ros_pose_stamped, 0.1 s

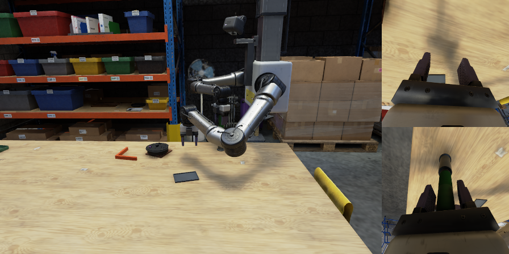R 272 88 179, 2 1 -100, -50 87 0, 48. L 459 210 99, 0 0 -100, -100 1 0, 60. Base. Camera 449 1434 583, 0 -95 -31, -100 1 -3
right_pose: {position: {x: 0.2725, y: 0.0884, z: 0.1795}, orientation: {x: -0.259, y: 0.966, z: 0.002, w: 0.011}}
right_gripper: {position: 0.0480}
left_pose: {position: {x: 0.4594, y: 0.2101, z: 0.0994}, orientation: {x: -0.705, y: 0.709, z: 0.003, w: 0.000}}
left_gripper: {position: 0.0601}
base: {forward: 0.0000, left: 0.0000, turn_left: 0.000}

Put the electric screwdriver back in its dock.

right_pose: {position: {x: 0.2724, y: 0.0884, z: 0.1805}, orientation: {x: -0.259, y: 0.966, z: 0.002, w: 0.011}}
left_pose: {position: {x: 0.4594, y: 0.2101, z: 0.0995}, orientation: {x: -0.705, y: 0.709, z: 0.003, w: 0.000}}
base: {forward: 0.0000, left: 0.0001, turn_left: 0.000}
